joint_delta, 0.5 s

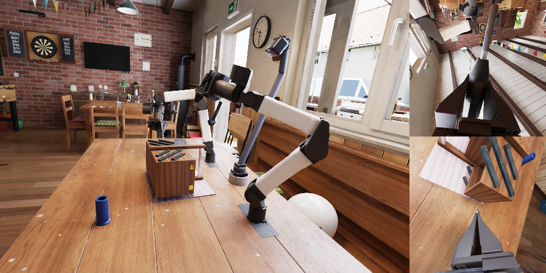R joints -14 13 87 81 53 32, 372 -250 185, 14 59 -80, 68 53 51, 1. L joints 38 -39 112 5 60 -10, 246 54 445, 35 -92 18, 88 39 28, 34. Camera 474 923 483, -28 -93 -24, -96 27 7

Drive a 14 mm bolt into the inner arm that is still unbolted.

R635481505467417728499 L500500500500500500489
